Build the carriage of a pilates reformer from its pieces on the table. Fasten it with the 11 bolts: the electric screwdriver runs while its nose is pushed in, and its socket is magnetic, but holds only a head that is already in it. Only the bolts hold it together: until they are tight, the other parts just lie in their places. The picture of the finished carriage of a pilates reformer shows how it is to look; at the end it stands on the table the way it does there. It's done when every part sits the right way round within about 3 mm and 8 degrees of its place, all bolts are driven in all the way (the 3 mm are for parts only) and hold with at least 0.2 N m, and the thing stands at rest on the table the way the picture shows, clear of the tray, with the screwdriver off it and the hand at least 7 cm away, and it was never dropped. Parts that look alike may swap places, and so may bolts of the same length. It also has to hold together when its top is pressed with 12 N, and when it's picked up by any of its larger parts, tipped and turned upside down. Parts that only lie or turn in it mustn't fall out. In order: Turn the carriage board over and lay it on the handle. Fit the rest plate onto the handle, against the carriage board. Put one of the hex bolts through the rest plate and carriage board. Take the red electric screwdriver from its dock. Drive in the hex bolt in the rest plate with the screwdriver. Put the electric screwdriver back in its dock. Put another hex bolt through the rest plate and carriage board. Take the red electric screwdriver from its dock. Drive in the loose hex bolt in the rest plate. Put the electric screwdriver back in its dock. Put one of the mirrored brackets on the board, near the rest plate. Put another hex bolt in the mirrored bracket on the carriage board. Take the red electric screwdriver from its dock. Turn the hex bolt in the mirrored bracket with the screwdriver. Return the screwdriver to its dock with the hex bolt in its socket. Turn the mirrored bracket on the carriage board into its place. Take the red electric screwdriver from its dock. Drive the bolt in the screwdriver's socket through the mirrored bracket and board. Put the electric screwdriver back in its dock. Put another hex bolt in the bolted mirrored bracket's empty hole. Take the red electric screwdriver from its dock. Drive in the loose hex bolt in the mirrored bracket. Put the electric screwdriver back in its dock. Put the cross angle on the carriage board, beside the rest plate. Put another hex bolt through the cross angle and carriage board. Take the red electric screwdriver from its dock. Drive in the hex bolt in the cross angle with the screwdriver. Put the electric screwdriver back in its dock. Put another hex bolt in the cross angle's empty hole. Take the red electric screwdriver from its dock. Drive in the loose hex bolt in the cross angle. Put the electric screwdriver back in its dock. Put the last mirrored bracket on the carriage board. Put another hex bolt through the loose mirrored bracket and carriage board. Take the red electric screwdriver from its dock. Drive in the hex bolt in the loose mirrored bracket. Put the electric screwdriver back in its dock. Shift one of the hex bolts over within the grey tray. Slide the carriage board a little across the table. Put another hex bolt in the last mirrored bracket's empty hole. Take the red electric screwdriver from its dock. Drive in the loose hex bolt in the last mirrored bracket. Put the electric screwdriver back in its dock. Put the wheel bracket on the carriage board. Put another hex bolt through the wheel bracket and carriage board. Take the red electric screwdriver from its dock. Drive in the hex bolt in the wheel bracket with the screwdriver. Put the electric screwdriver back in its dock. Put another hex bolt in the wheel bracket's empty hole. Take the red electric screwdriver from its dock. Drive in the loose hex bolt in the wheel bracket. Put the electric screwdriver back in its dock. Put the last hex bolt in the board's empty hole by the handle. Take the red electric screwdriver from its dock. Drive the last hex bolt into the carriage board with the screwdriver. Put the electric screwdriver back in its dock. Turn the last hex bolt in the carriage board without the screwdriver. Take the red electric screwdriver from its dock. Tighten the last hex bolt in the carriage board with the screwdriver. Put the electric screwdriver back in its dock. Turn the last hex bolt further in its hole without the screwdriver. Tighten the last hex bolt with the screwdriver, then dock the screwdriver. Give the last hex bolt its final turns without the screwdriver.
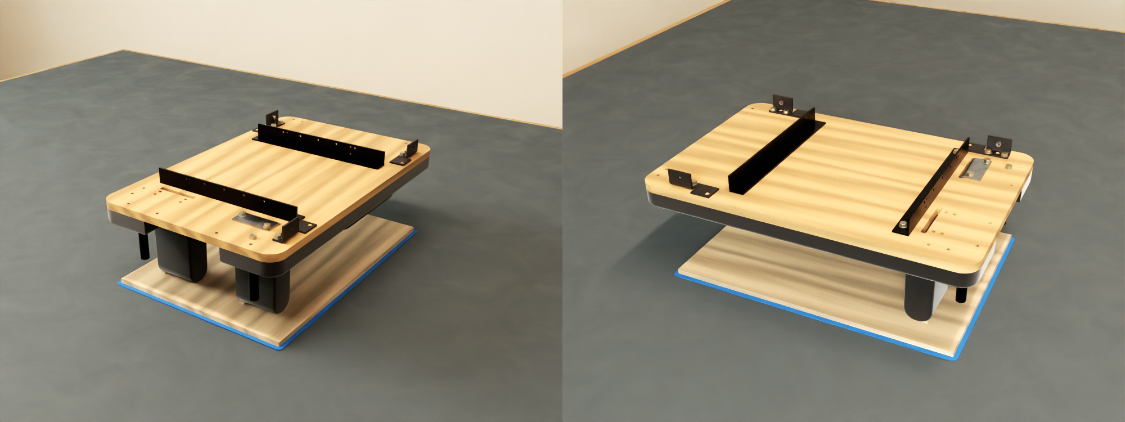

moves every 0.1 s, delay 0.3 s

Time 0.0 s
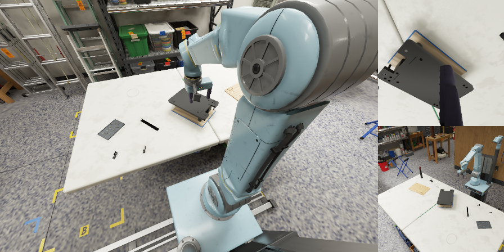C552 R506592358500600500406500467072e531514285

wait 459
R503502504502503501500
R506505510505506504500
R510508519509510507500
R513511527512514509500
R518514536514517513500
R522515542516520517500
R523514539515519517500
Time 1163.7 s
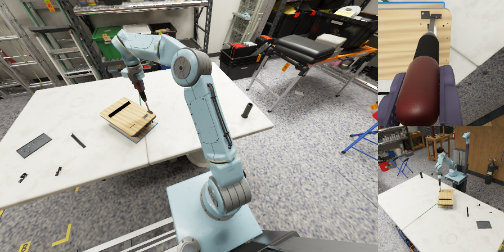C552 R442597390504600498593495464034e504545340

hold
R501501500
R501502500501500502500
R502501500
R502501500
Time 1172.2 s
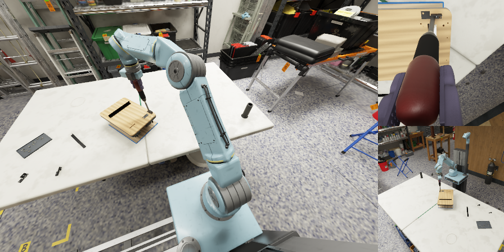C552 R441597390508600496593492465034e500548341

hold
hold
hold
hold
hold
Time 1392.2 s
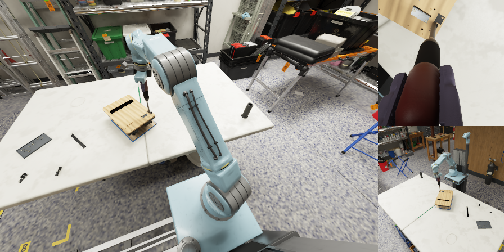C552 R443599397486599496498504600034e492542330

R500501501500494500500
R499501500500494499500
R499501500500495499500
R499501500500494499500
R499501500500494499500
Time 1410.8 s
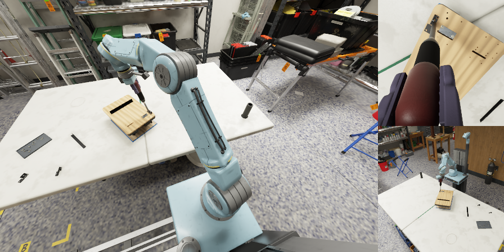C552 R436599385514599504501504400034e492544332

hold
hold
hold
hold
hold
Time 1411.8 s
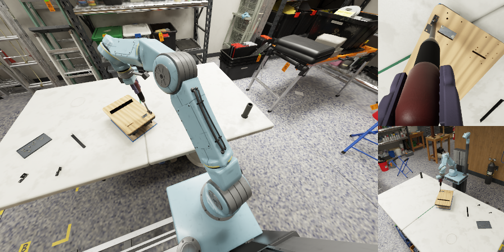C552 R436599385514599504501504400034e492544332

hold
hold
hold
hold
hold
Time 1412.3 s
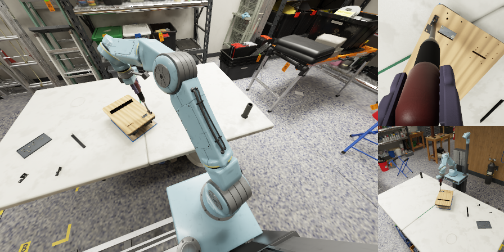C552 R436599385514599504500504400034e492544332

hold
hold
hold
hold
hold
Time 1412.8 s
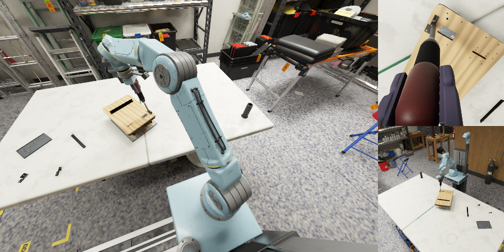C552 R436599385514599504501504400034e492544332

hold
hold
hold
hold
hold
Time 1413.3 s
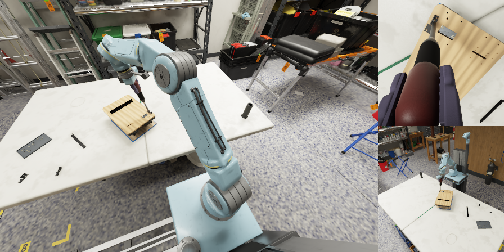C552 R436599385514599504501504400034e492544332

hold
hold
hold
hold
hold
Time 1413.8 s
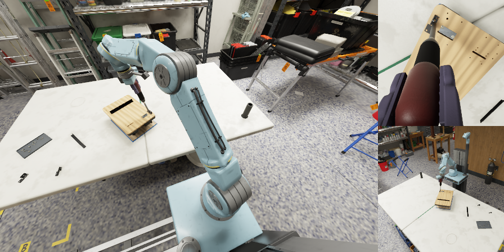C552 R436599385514599504501504400034e492544332

hold
hold
hold
hold
hold
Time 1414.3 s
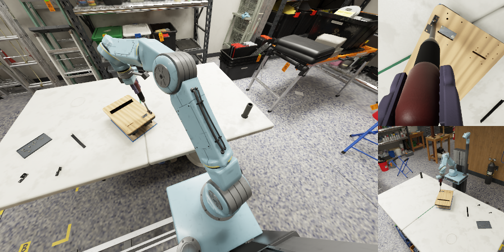C552 R436599385514599504500504400034e492544332

hold
hold
hold
hold
hold
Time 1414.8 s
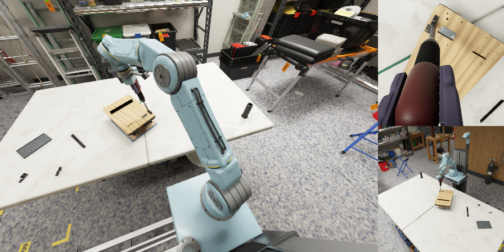C552 R436599385514599504501504400034e492544332

hold
hold
hold
hold
hold
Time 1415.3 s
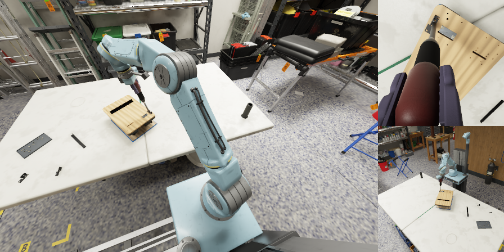C552 R436599385514599504501504400034e492544332

hold
hold
hold
hold
hold
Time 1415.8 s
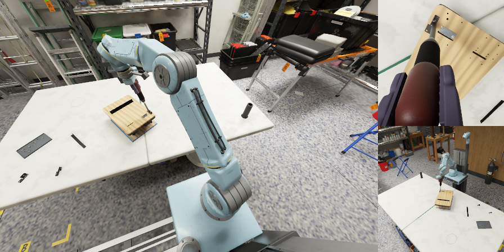C552 R436599385514599504501504400034e492544332

hold
hold
hold
R497501500500501502500
R495501500502515503500
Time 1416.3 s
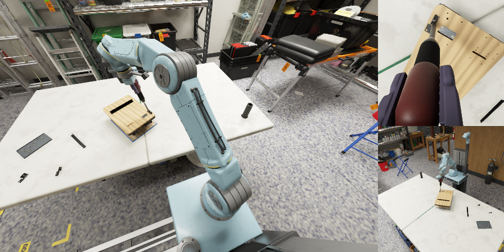C552 R436599385514599504501504400034e492544332

R492502500504532504500
R491502501505541504500
R492501503505541504500
R492501504505541504500
R492501505506541504500
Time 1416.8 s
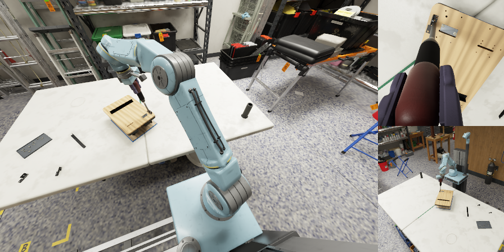C552 R435599385514599504476507403034e490545332

R493501505506542503500
R495501506506542503500
R496501507506543503500
R497501507506542503500
R499501507507542503500
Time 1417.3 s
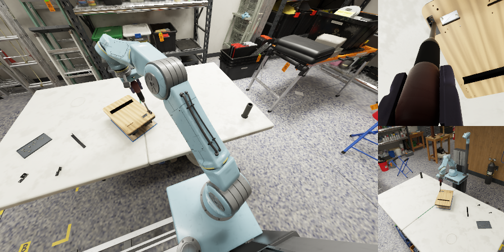C552 R432599386513599501415512449034e485548331

R500500508506541502500
R500500506504527501500
hold
hold
hold
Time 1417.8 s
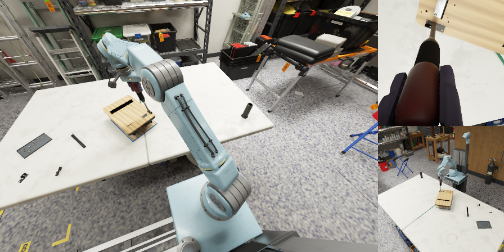C552 R431599390509600500404509525034e483550331

R500500501502500500500
Re504498501
hold
hold
R500501501502507500500
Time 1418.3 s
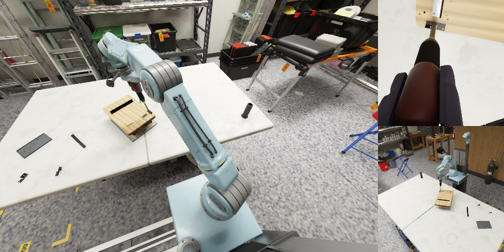C552 R431599390509600501406508534034e482549331

R501500503503523501500
R502500505505536501500
R504500505505541502500
R505500505505542502500
R505500504505541501500
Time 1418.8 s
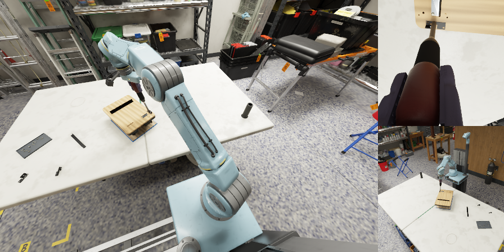C552 R431599391509600501413507548034e483549331

R505500503505542501500
R506500502505542501500
R506500500504542501500
R506500500504542501500
R506500498504541502500
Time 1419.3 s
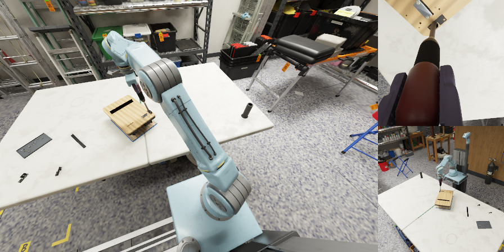C552 R434599393507600503473499596034e482548329

R505500496504542501500
R504500496504535501500
R502500497502519501500
hold
hold
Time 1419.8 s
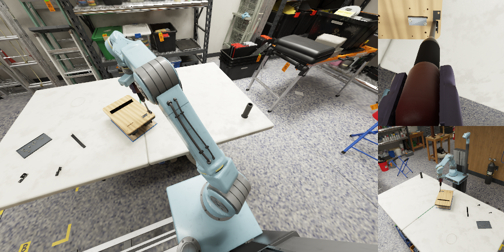C552 R437598393507600506550491586034e480546324

hold
hold
hold
hold
hold
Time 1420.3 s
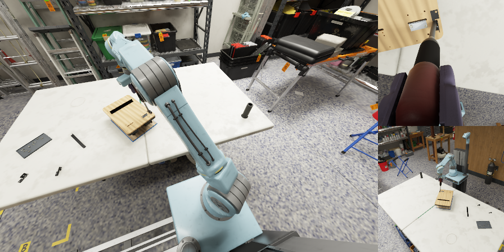C552 R438598392508599507564490576034e480545322

hold
R499501499499495500500
R499500498499490500500
R499500498499489500500
R499500498499488500500
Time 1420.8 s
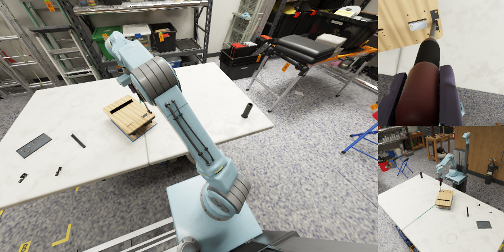C552 R438598392508599507564490576034e480545322

R499500499499488500500
R499500499499488501500
R499500499499488501500
R498500498500488500500
R499500498500488500500
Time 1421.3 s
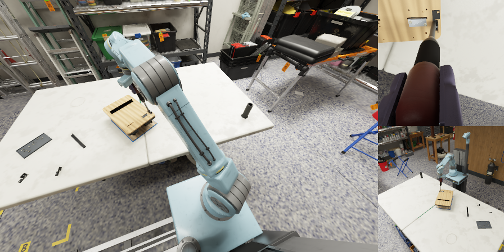C552 R437598392507599508547490587034e481544322

R499500499500489501500
R500500499500489501500
R500501499500488501500
R500500499500488501500
R500500499500489501500
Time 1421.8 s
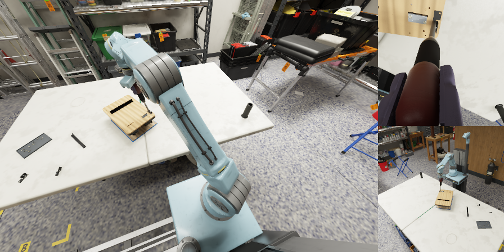C552 R437598392505599509527490596034e483542322

R499500499500489500500
R499500499500489500500
R499500499500488501500
R500500499500488501500
R500500500499489501500
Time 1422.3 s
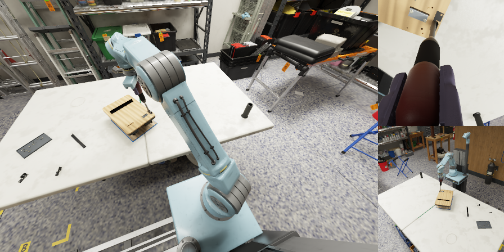C552 R437598391503599510506490599034e485541322

R499500500500489501500
R499500499500489500500
R499500498500489500500
R500500498500488501500
R500500498500488501500
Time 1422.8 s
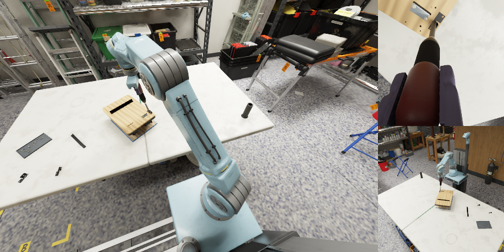C552 R437598391501599510484490598034e487540322

R500500499500489501500
R500500500500489501500
R500500500500489501500
R499500500500489501500
R500500499500489501500
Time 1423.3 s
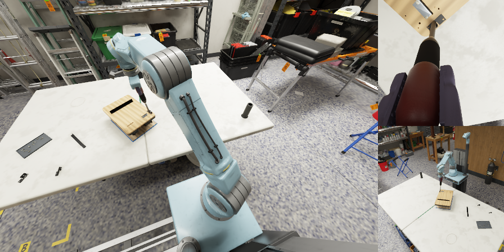C552 R437598390499599510463490592034e489539322

R500500499500489501500e508498504
R500500499500488501500
R500500500500488501500
R500500500500489501500
R500501499500489501500
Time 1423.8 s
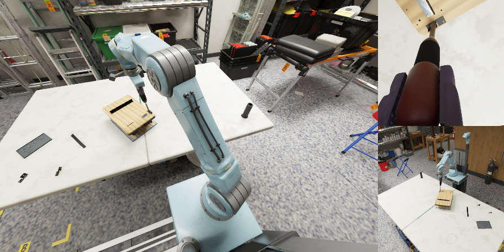C552 R437598389497599509444490582034e491538323

R500500499500489501500
R500500499500489501500
R500500499500488501500
R500500499500489501500
R500500500500489501500
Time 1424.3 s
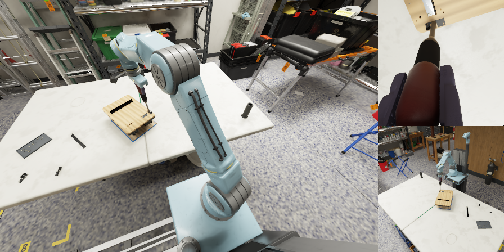C552 R438598389495600508428490568034e493537324

R500500500500488501500
R500500500500488501500
R500500500500489501500
R500501500500489501500
R501501500500489501500
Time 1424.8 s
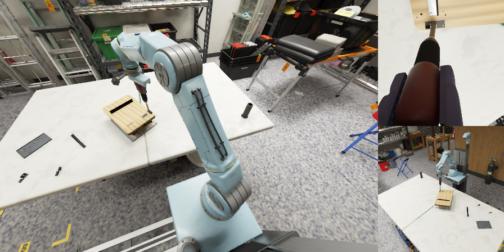C552 R438598389493600507414491551034e495537325

R500501500500489501500
R500501500500488501500
R500501500500488501500
R500501499500489501500
R500501499500489501500
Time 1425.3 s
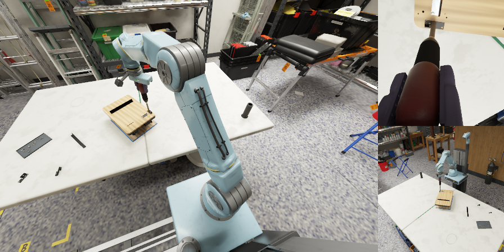C552 R438598388492600505406491532034e497537326

R500501500500489501500
R500501500500489501500
R500501500500488501500
R500501500500489501500
R500501500500489501500
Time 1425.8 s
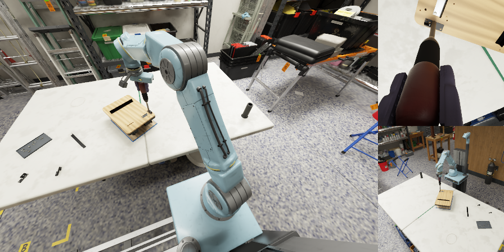C552 R439598388491600504401491510034e498537327

R500501500500489501500
R500501501499489501500
R500501501499489501500
R499501500500489501500
R499501500500488501500
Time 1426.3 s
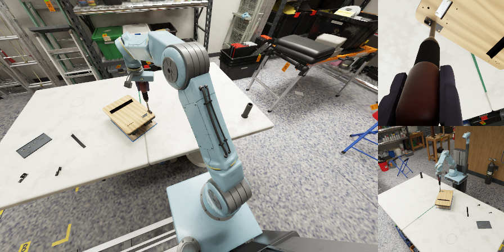C552 R440598388491600502401491488034e500537329

R500501500500489501500
R500501500500494502500
R499500500500498502500
hold
hold
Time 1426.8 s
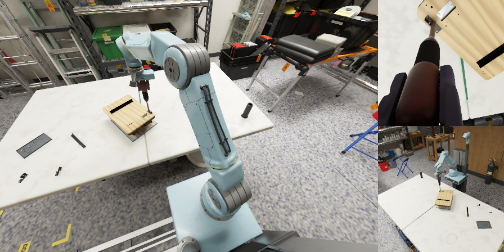C552 R440598388491600499406492468034e500538330

hold
hold
hold
hold
hold
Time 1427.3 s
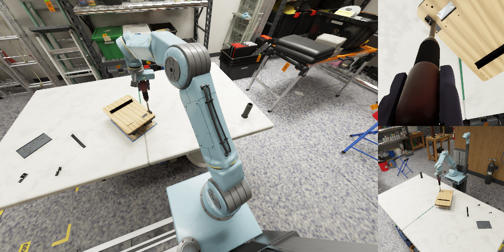C552 R440598388491600499406492466034e500538330

hold
hold
hold
hold
hold
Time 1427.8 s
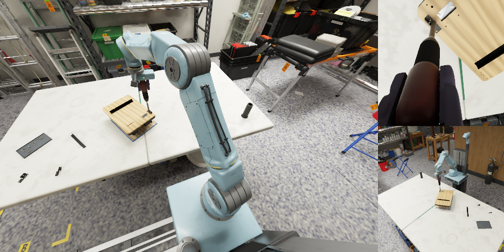C552 R440598388491600500406491466034e501538330

hold
hold
hold
hold
hold
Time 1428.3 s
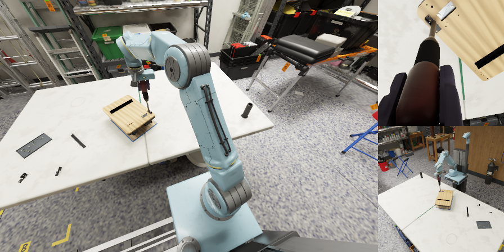C552 R440598388491600500406491466034e501538330

hold
hold
hold
hold
hold
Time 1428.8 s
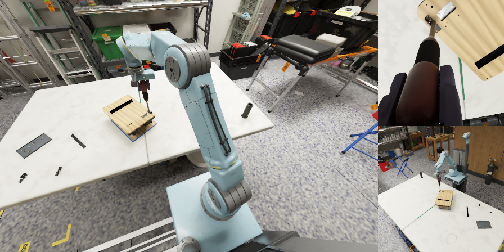C552 R440598388491600500406491466034e501538330

hold
hold
hold
hold
hold
